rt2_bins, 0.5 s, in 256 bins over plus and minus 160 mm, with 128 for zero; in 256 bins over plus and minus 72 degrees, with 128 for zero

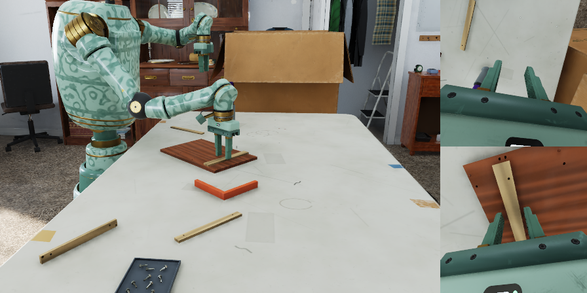R 547 -300 33, 0 0 -100, -75 66 0, 37. L 393 281 253, 0 -1 -100, 29 96 -1, 42. Base. Camera 687 -1555 458, -11 95 -30, 99 12 -1

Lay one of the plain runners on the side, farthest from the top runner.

0 128 128 142 128 128 128 169 119 107 106 128 128 123 162 128 128 128
